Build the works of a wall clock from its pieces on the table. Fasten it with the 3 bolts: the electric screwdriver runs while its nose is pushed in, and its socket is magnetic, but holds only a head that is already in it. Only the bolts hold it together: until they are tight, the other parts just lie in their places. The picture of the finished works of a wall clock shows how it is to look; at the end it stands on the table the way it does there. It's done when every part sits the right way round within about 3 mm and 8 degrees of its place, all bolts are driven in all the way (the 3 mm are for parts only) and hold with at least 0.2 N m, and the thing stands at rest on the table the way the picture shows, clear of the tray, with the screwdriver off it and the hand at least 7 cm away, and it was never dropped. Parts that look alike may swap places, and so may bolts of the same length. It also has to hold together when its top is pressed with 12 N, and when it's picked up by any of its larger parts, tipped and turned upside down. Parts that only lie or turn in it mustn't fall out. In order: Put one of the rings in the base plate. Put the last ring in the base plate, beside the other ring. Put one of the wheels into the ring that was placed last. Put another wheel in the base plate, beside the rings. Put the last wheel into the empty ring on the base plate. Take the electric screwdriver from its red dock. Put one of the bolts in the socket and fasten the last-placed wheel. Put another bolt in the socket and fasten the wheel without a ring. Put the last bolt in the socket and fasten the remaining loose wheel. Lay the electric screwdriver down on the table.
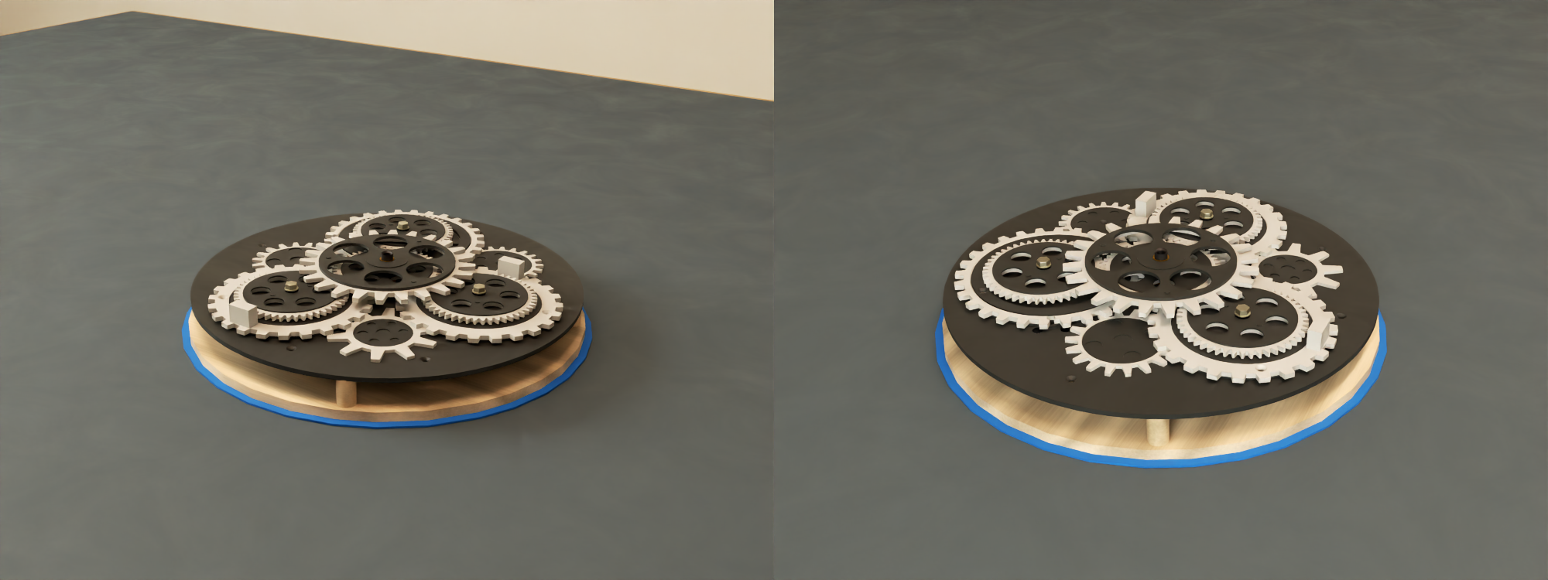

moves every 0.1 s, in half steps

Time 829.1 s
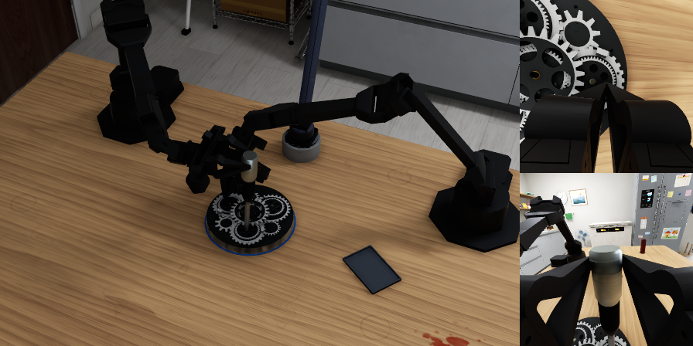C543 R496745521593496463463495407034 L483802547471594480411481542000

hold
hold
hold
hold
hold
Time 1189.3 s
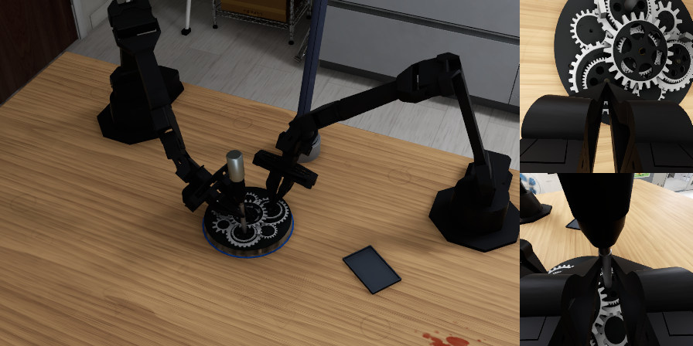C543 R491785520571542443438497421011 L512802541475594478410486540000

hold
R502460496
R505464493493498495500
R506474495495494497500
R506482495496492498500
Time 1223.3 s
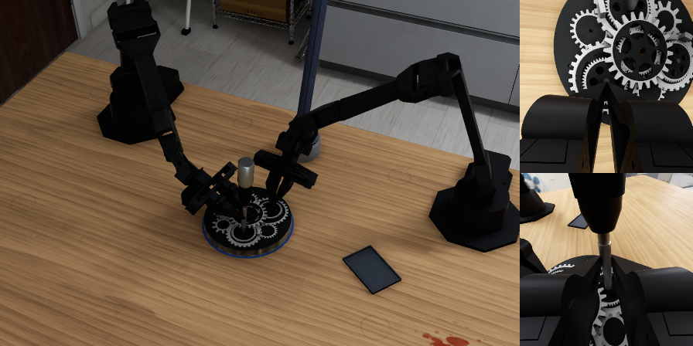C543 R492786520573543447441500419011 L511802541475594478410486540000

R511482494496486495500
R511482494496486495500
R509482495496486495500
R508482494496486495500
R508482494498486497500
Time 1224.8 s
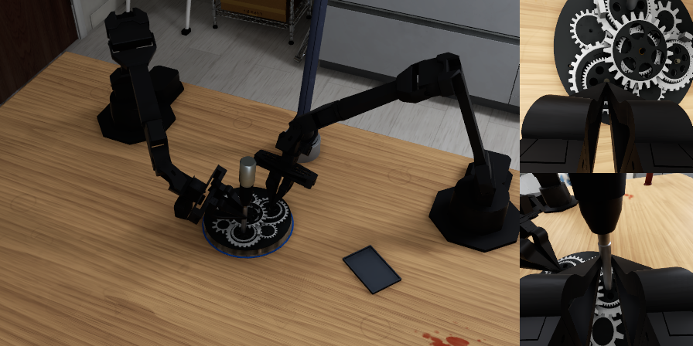C543 R493785520585542467464499407011 L511802541475594478410486540000

R508482494496486495500
R507480497498486497500
R507480497496488498500
R507480497498488497500
R507480497498488497500
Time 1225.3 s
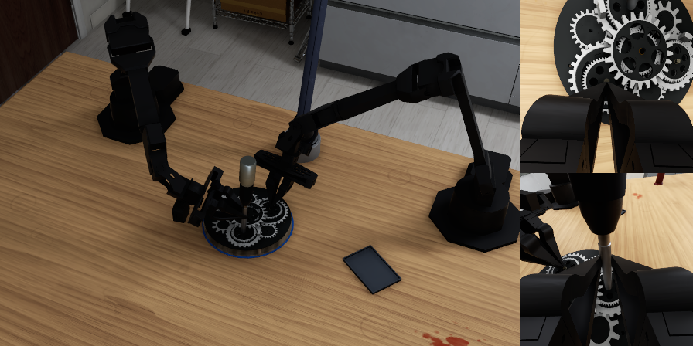C543 R493785520587542473472498404011 L511802541475594478410486540000

R509480495496486495500
R509482495496486495500
R509482495496486495500
R507482497498486497500
R507482497498488497500
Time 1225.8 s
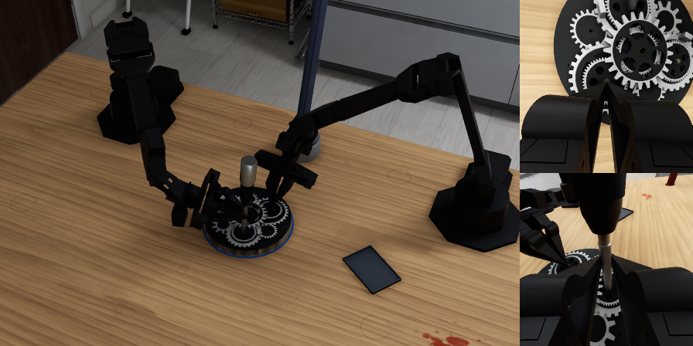C543 R493785520589541482481498402011 L511802541475594478410486540000

R507482497496488498500
R507482497496488498500
R510482497495486497500
R509482495496486495500
R509482495496486495500
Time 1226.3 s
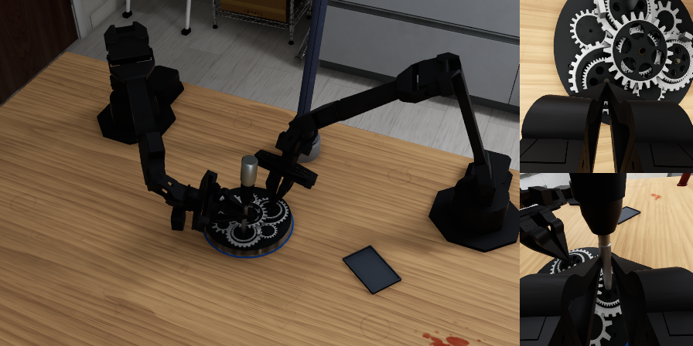C543 R494784520591541489490497401011 L511802541475594478410486540000

R507484497498486497500
R507484497498488497500
R506484498496488498500
R506484498496486498500
R506484498496486498500
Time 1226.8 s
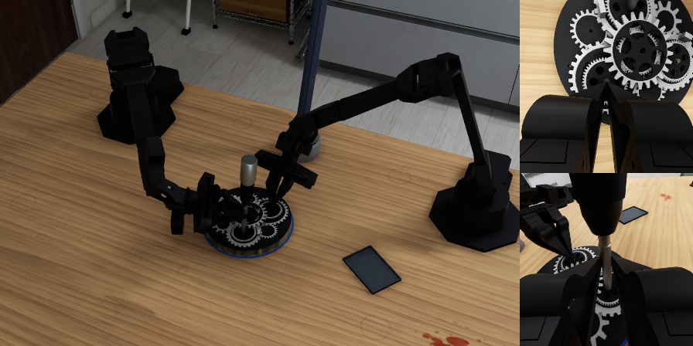C543 R494784520591541497498497400011 L511802541475594478410486540000

R506484498498486497500
R507484499496486495500
R507484499496486495500
R507484499496486498500
R507484499496486498500
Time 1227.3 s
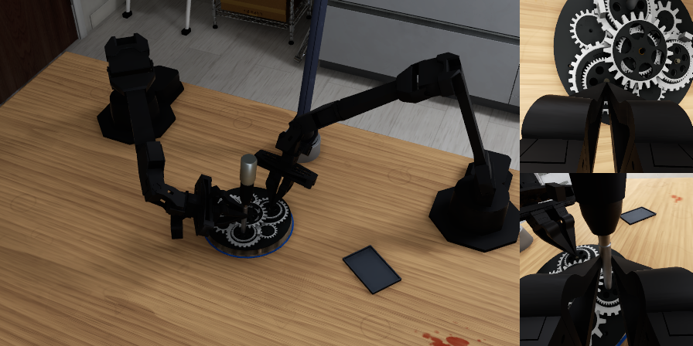C543 R494784521591540505507496400011 L511802541475594478410486540000

R507484499496486498500
R509484498498488497500
R509484498498488497500
R510484500498486497500
R510486500496486498500
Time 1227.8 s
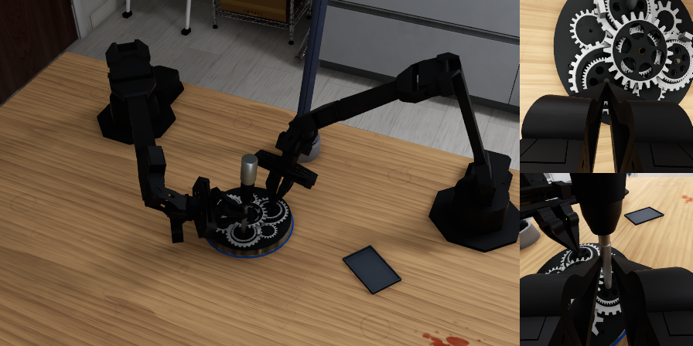C543 R494784521591541513515496401011 L511802541475594478410486540000

R510486500495486497500
R510486500496486495500
R510484500498486497500
R511484501496486498500
R511484504496486498500
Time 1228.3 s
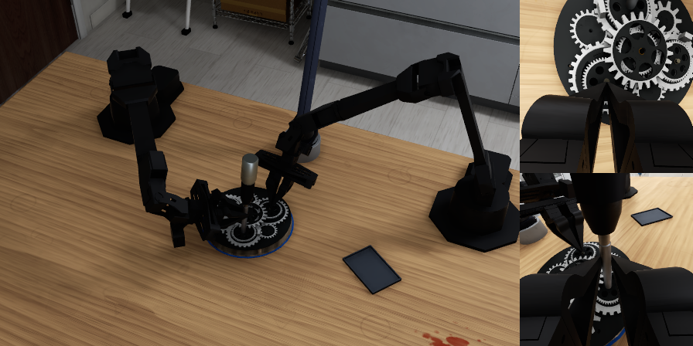C543 R494784521589540519523496403011 L511802541475594478410486540000

R511484504495486497500
R512484506498484497500
R514482504498484497500
R514482504498484497500
R514482504498486497500
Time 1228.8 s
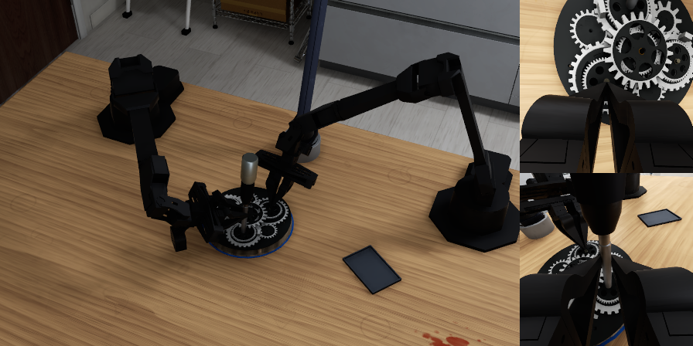C543 R494784521587540528532495405011 L511802541475594478410486540000

R514482504498486497500
R512482506496484498500
R512484506495484497500
R512482506496484495500
R514482504498484497500
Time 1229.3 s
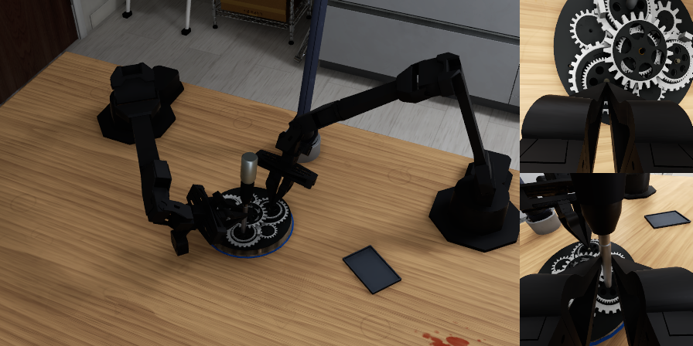C543 R494784522585540535540494409011 L511802541475594478410486540000

R514484504498484497500
R514484504498484497500
R515484506495486497500
R515484506495486497500
R515484506495486497500
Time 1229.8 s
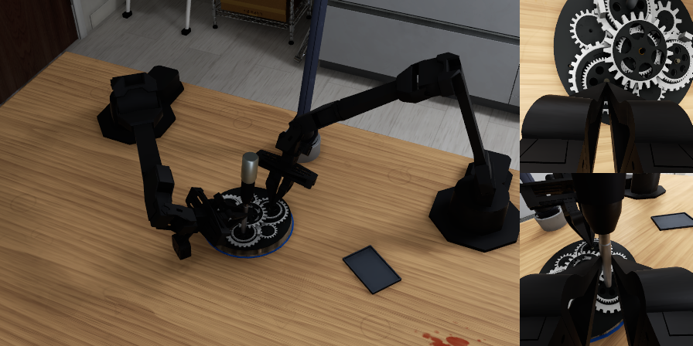C543 R494784522581541541548494412011 L511802541475594478410486540000

R513484507498488497500
R513486507
R513486507498494497500
hold
hold
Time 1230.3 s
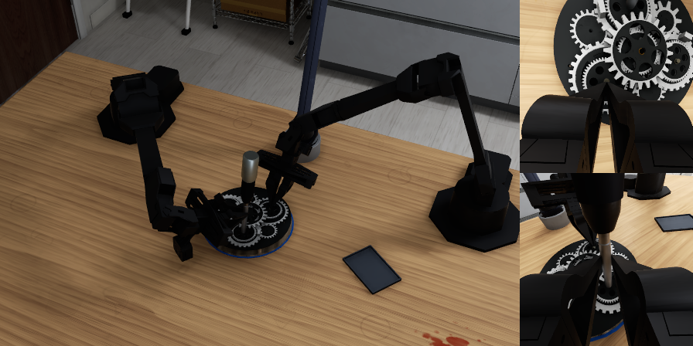C543 R494784522580540544550494414011 L511802541475594478410486540000

R514486504
hold
hold
hold
hold
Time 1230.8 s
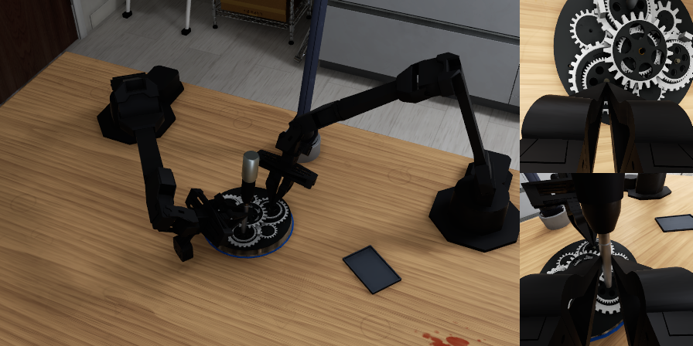C543 R494784522580540544551494414011 L511802541475594478410486540000

R511484504496498498519
R508480501
R503472498495500497500
R498464491493502498500
R497458490490504497500
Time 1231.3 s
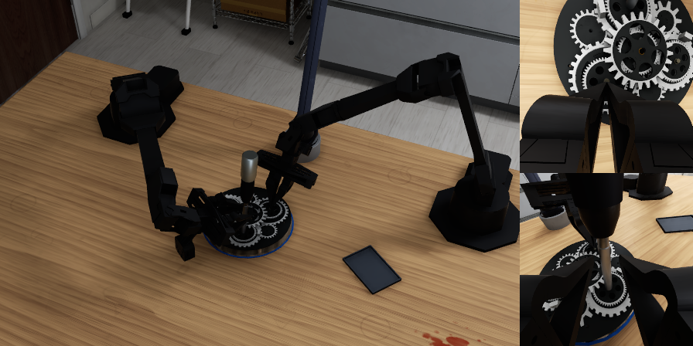C543 R495783523580540545551494414030 L511802541475594478410486540000

R497450490490506497500
R500446490487514500500
R504446492487530503500
R508444494485544507500
R508446494484556512500
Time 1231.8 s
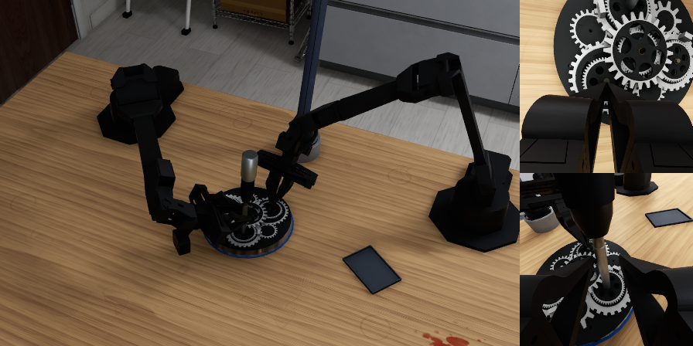C543 R495784521584544531537495407030 L511802541475594478410486540000

R505452496487564513500
R503454498487568510500
R500456497488570504500
R498456494488570502500
R495456494490570500500
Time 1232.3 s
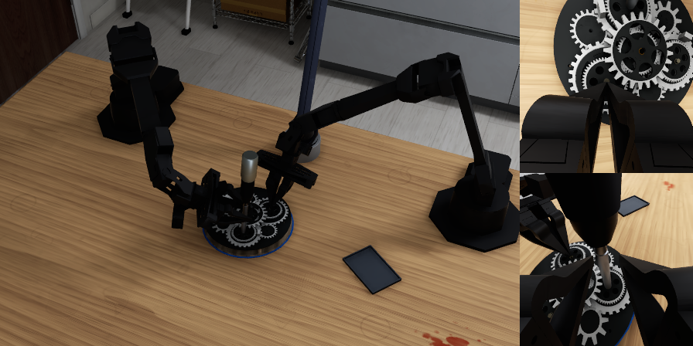C543 R495784520585551491493494400030 L511802541475594478410486540000

R492458493489570499500
R492458496490570497500
R490460497490570497500
R492462499492564499500
R491464502493552501500
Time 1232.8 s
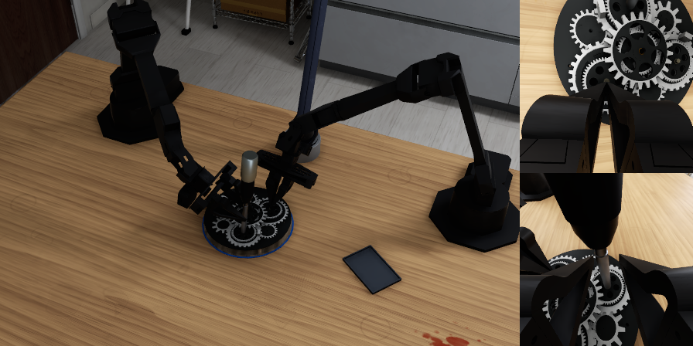C543 R493785520571553454450492414030 L511802541475594478410485540000

R493462503494538499500
hold
R498458501
hold
hold
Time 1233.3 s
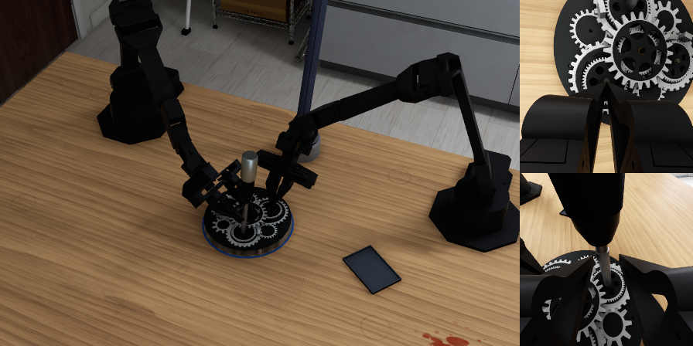C543 R493786520564554446440492421030 L511802541475594478410485540000

hold
R502456499
hold
hold
hold
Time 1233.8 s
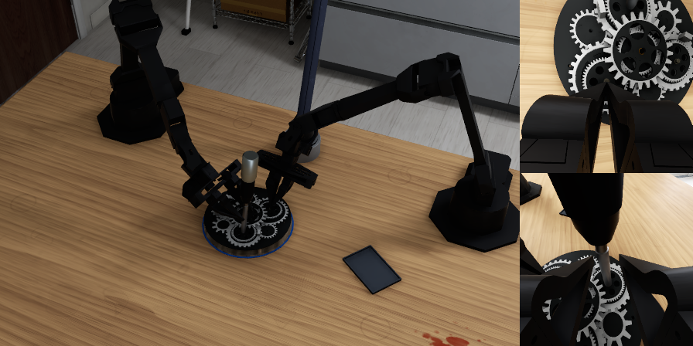C543 R492786520564554446440492421030 L511802541475594478410485540000

hold
hold
hold
hold
hold
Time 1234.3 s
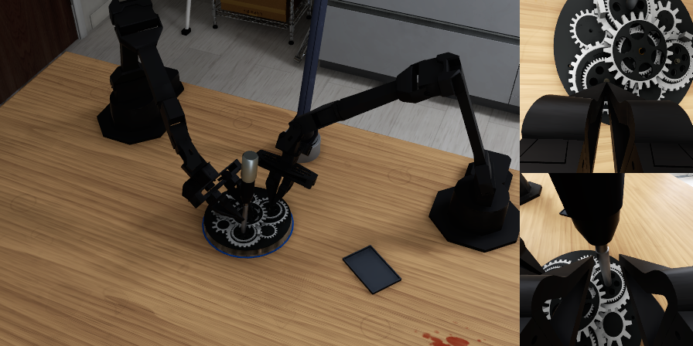C543 R492786520564554446440492421030 L511802541475594478410485540000

hold
hold
hold
hold
hold
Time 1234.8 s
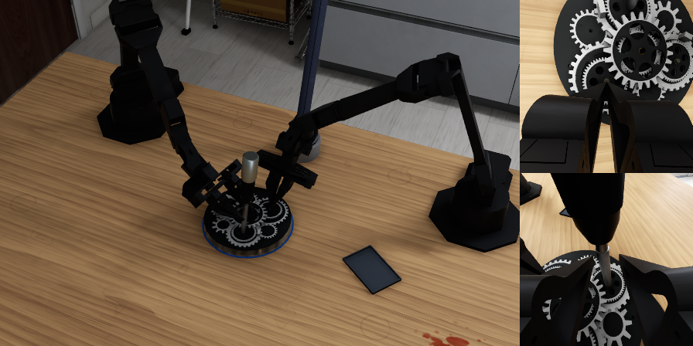C543 R492786520564554446440492421030 L511802541475594478410485540000

hold
hold
hold
hold
hold
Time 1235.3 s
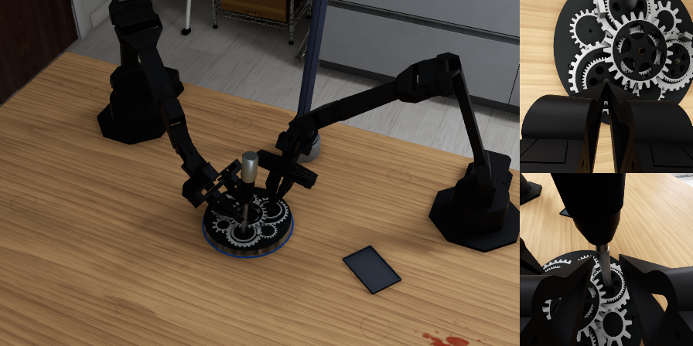C543 R492786520564554446440492421030 L511802541475594478410485540000

hold
hold
hold
hold
hold
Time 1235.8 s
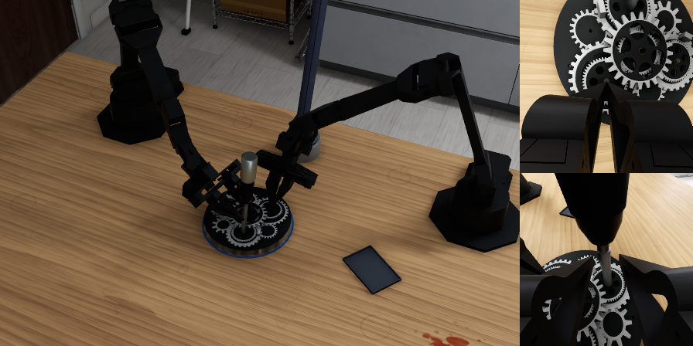C543 R492786520564554446440492421030 L511802541475594478410485540000

hold
hold
hold
hold
hold
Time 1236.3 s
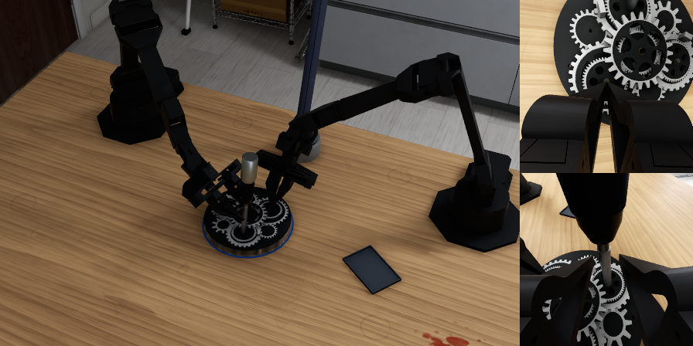C543 R492786520564554446440492421030 L511802541475594478410485540000

hold
hold
hold
hold
hold
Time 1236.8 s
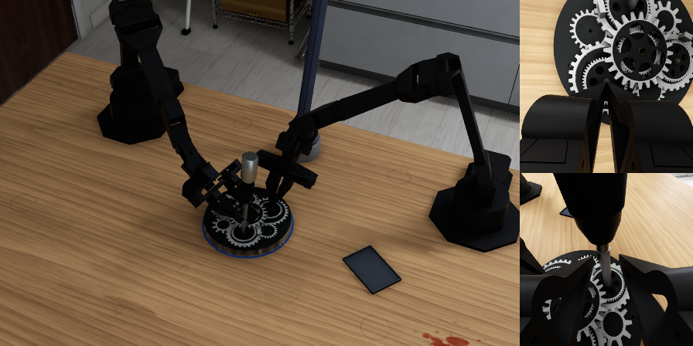C543 R492786520564554446440492421030 L511802541475594478410485540000

hold
hold
hold
hold
hold
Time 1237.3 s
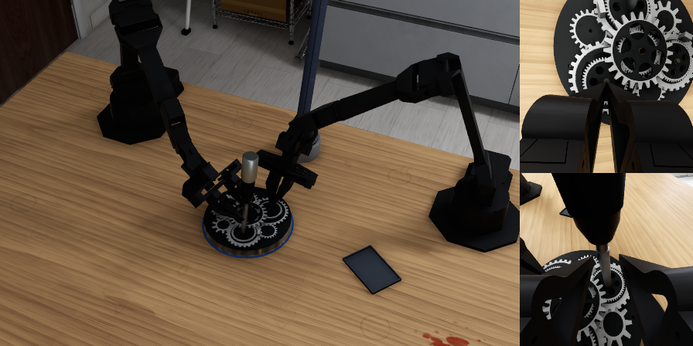C543 R492786520564554446440492421030 L511802541475594478410485540000

R502456499492500496470
R503456500
hold
R504456502
hold
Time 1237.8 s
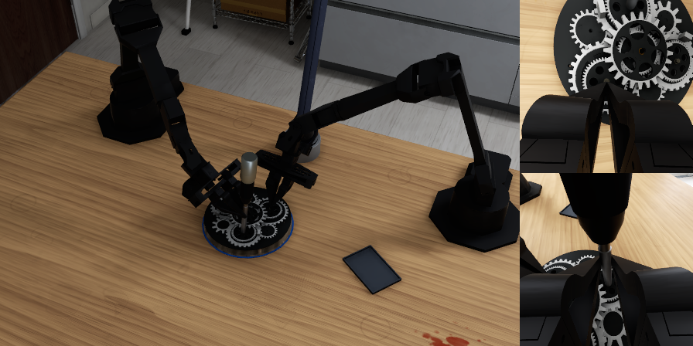C543 R492786520564554445440492421011 L511802541475594478410485540000

hold
R506456501
hold
hold
hold
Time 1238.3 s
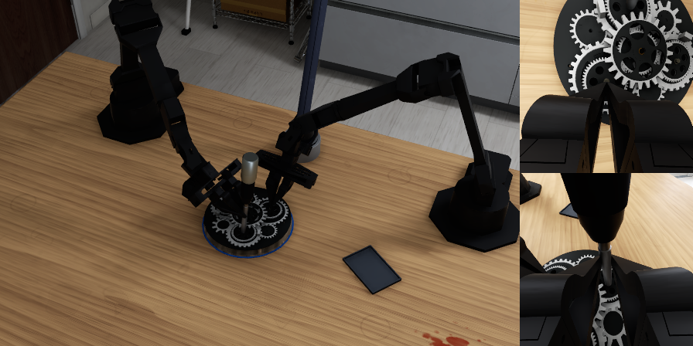C543 R492786521564554445439492421011 L511802541475594478410485540000

hold
hold
hold
hold
hold
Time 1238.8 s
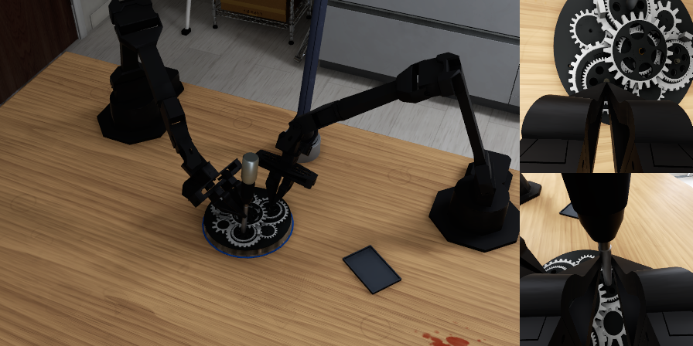C543 R492786521564554445439492421011 L511802541475594478410485540000

hold
hold
hold
hold
hold
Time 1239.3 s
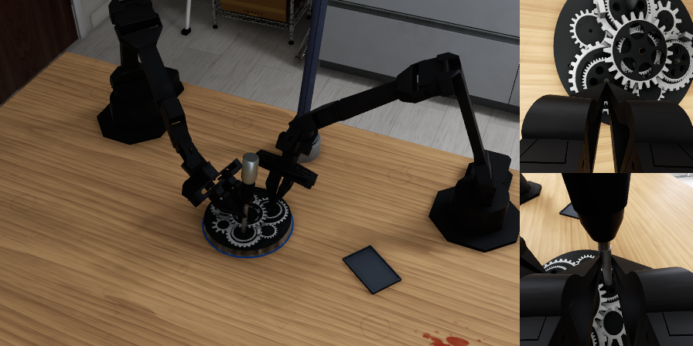C543 R492786521564554445439492421011 L511802541475594478410485540000

hold
hold
hold
hold
hold
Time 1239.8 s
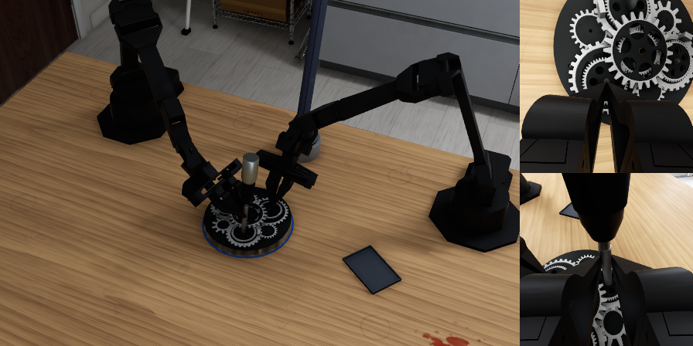C543 R492786521564554445439492421011 L511802541475594478410485540000

hold
hold
hold
hold
hold
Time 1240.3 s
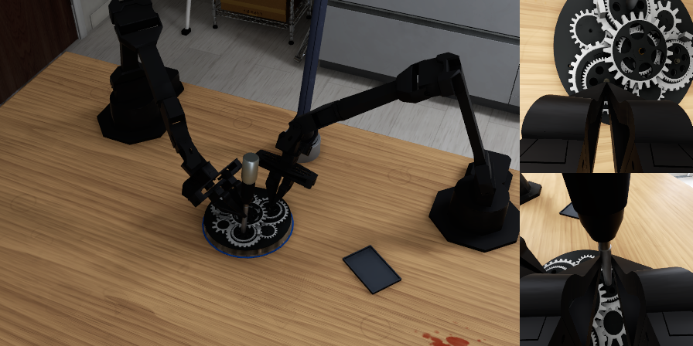C543 R492785521564554445439492421011 L511802541475594478410485540000

hold
hold
hold
hold
hold
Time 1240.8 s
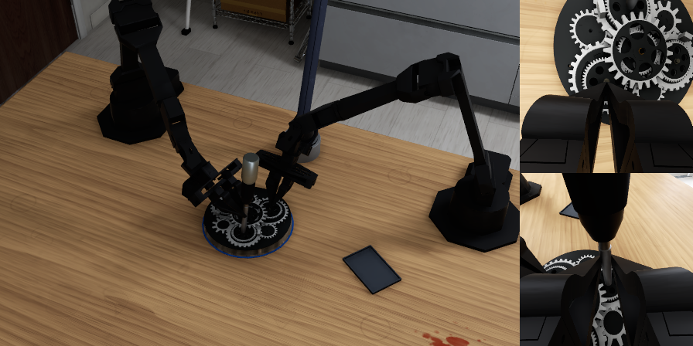C543 R492785521564554445439492421011 L511802541475594478410485540000

hold
hold
hold
hold
hold
